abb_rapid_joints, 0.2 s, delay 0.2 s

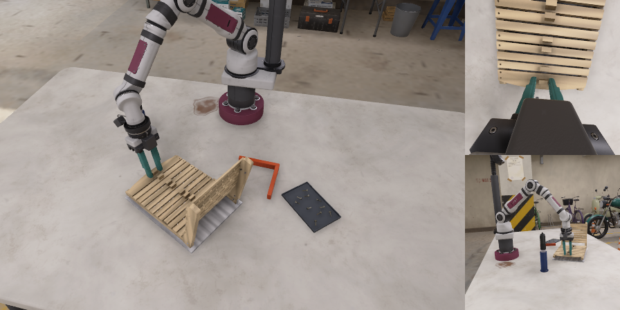R joints 30 45 95 2 48 -116, 399 -184 49, 8 14 -99, 89 -46 0, 26. Camera 993 191 765, -69 -16 -70, -22 98 -1
MoveAbsJ [30.1,44.7,94.8,1.9,47.8,-115.9], vmax, fine, tool0;
g_MoveTo 26.0;

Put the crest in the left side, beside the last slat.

MoveAbsJ [30.0,44.5,94.7,1.7,48.1,-115.9], vmax, fine, tool0;
g_MoveTo 26.1;
